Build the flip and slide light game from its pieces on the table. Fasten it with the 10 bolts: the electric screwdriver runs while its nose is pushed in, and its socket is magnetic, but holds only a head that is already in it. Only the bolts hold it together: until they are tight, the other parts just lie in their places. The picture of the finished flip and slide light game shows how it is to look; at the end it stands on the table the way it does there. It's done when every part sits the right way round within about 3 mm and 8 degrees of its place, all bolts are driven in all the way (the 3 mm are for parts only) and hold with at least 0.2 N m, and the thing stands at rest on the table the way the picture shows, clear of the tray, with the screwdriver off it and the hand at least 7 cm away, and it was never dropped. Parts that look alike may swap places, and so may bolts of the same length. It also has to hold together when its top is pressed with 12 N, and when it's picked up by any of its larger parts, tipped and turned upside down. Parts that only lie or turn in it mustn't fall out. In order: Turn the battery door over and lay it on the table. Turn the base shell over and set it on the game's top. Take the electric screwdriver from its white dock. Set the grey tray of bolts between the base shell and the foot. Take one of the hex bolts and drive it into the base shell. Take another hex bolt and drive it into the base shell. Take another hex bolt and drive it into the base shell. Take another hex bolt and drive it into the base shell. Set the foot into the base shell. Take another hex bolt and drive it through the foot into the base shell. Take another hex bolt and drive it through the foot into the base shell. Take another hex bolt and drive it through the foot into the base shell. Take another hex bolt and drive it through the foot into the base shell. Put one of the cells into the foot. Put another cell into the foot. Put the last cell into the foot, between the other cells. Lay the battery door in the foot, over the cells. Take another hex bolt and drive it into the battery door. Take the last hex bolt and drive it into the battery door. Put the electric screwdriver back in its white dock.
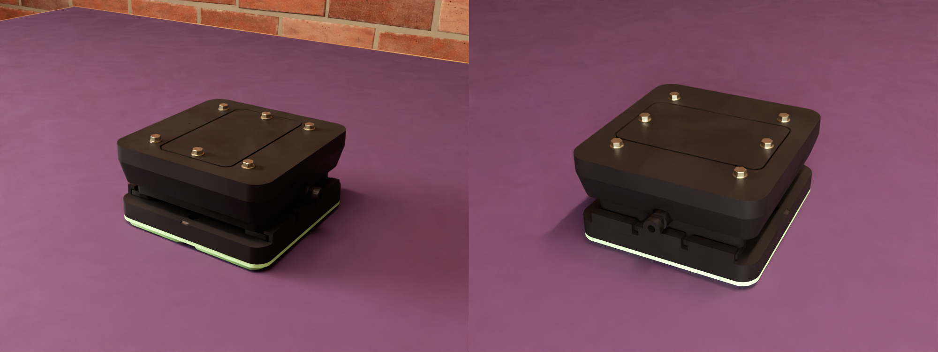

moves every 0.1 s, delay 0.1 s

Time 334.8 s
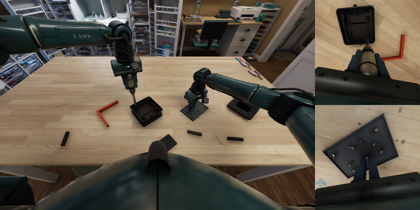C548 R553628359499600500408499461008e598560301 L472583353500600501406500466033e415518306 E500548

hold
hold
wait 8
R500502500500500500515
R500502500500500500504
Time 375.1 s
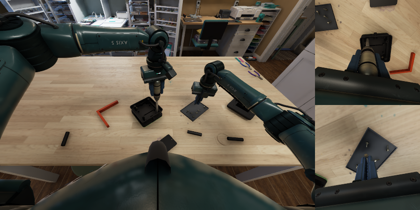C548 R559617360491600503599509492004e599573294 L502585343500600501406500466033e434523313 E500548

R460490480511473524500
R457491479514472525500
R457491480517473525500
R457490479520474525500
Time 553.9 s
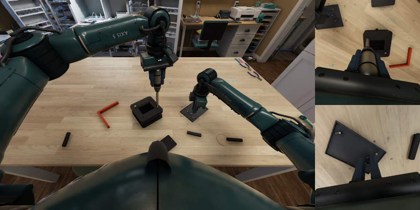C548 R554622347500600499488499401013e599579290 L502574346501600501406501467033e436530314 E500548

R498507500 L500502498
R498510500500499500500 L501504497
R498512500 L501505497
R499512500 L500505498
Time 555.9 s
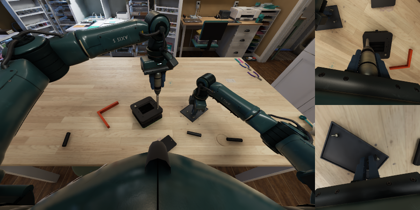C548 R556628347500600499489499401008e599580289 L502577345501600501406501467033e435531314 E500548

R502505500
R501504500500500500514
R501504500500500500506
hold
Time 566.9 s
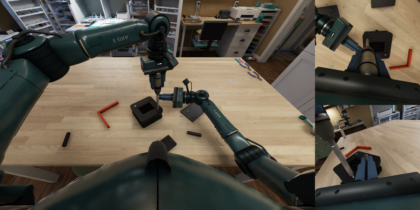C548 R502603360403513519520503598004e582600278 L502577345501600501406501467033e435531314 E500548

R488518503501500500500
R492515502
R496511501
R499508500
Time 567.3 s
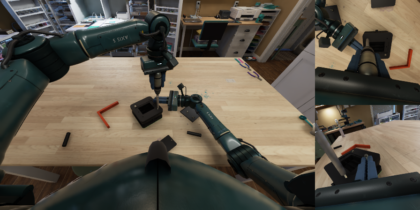C548 R497610361403512519519501598004e576601279 L502577345501600501406501467033e435531314 E500548

R500506500
R500507499
hold
hold
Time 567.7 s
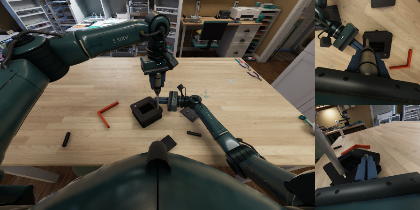C548 R497610362402511519520501598004e575601279 L502577345501600501406501467033e435531314 E500548

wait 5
L500504500
L500505500
L500506500
L500506501
L499506501
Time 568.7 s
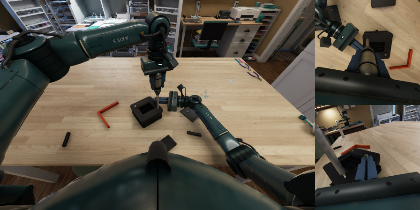C548 R497610362402510520520501598004e575601279 L502577345501600501406501467033e435531314 E500548

L499506501
L499507500
hold
L499507501
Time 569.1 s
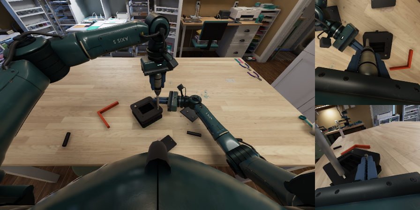C548 R497610362402510520520501598004e575601279 L503578345501600501406501467033e435532314 E500548

hold
hold
hold
hold
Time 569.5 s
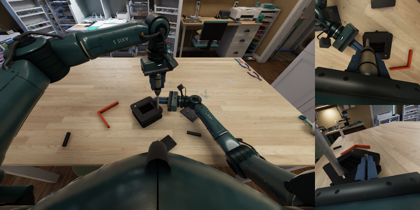C548 R497610362403510520520501598004e575601279 L502578345501600500406501467033e435532314 E500548

hold
hold
L500508502
hold
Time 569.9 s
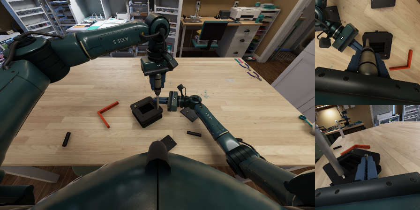C548 R497610362403510520520501598004e575601279 L502578345501600500406501467033e435532314 E500548

hold
hold
L499508500
hold
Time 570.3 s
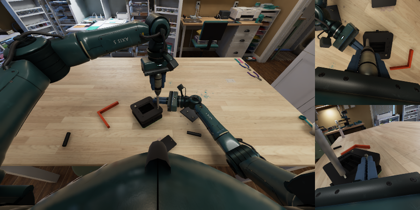C548 R497610362403510520520501598004e575601279 L502578346501600501406501467033e435532314 E500548

hold
hold
hold
hold
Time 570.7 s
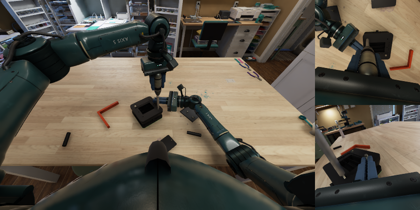C548 R497610362403510520520501598004e575602279 L503578345501600501406502467033e435532314 E500548

hold
hold
hold
hold
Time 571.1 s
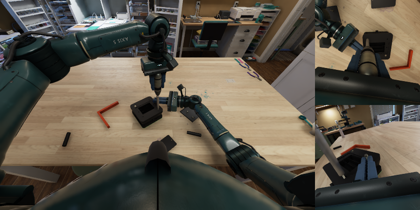C548 R497610362403510520520501598004e575601279 L503578345501600500406501467033e435532314 E500548

hold
L499506501
L500504501
L500501501
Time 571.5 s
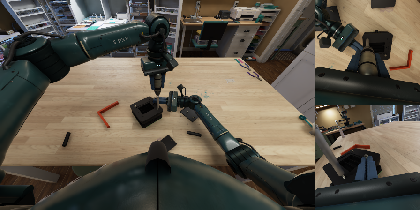C548 R497610362403510520520501598004e575601279 L502578345501600500406501467033e435532314 E500548

L500497501
L499495501
L499494501
L500492501
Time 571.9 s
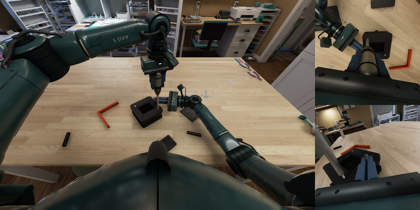C548 R497610362402510519520501598004e575601279 L502576345501600501406501467033e435531314 E500548

L500494501
hold
L500499501
hold
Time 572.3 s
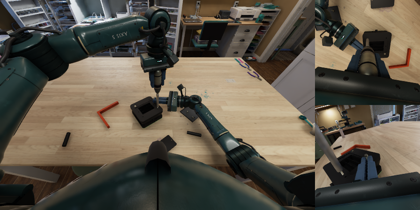C548 R497610362402510519520501598004e575601279 L502574345501600501406501467033e435530314 E500548

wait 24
L500500500
L500502500
L499504501
L499505501
L500505501
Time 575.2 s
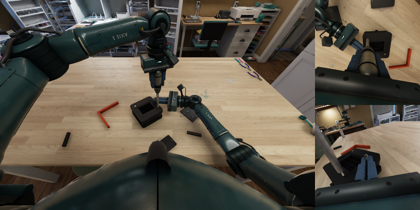C548 R497610362402510519520501598004e575601279 L502575345501600501406501467033e435530314 E500548

L500505500
L500504500
hold
L500503501
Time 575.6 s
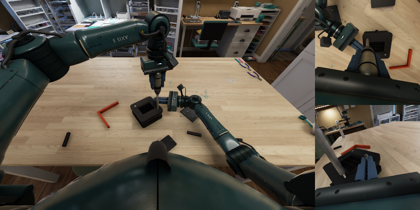C548 R497610362402510519520501598004e575601279 L502577345501600501406501467033e435531314 E500548

hold
hold
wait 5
L500504500
L500506500
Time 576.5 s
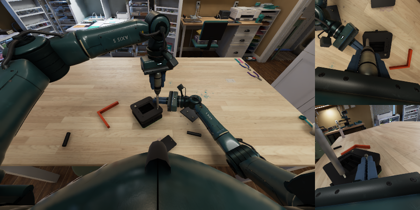C548 R497610362402510519520501598004e575601279 L502577345501600501406501467033e435531314 E500548

hold
L500506501
L499506501
R501507500 L499507501
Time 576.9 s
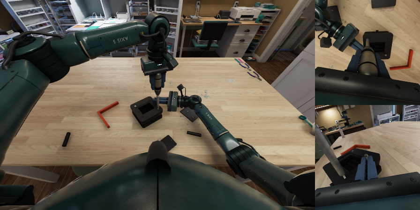C548 R497610362402510520520501598004e575601279 L503577345501600501406501467033e435531314 E500548

L499507501
hold
L500503500
L500505500
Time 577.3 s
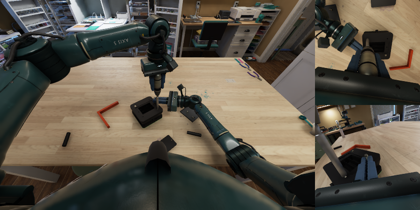C548 R497610362402510519519501598004e575601279 L502579345500600501406501467033e435532314 E500548

hold
hold
hold
hold
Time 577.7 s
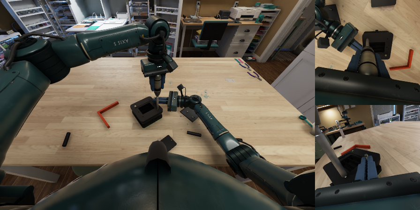C548 R497610362402510519519501598004e575601279 L502579345500600501406501467033e435532314 E500548

hold
L500505500
L500506500
L500506501
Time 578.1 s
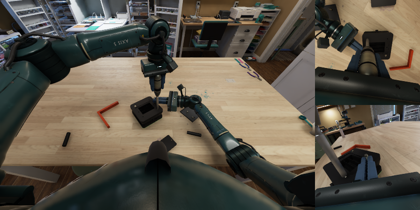C548 R497610362402510519519501598004e575601279 L502579345500600501406501467033e435532314 E500548

L500506501
L500506501
L500507500
hold
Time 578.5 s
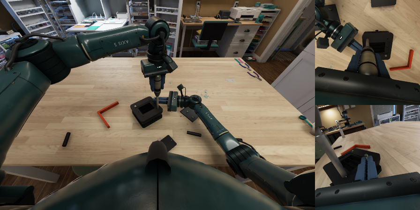C548 R497610362402510519519501598004e575601279 L502580346500600501406501467033e435533314 E500548

hold
L500506501
L500507501
hold
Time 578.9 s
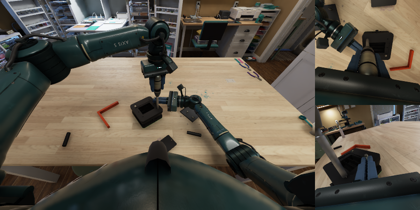C548 R497610362402510519519501598004e575601279 L502580346500600501406501467033e435533314 E500548

hold
L500507500
hold
hold
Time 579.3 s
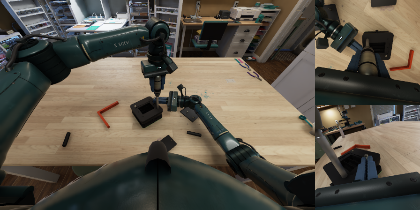C548 R497610362402510519519501598004e575601279 L502580346500600501406501467033e435533315 E500548

hold
L500507501
hold
hold
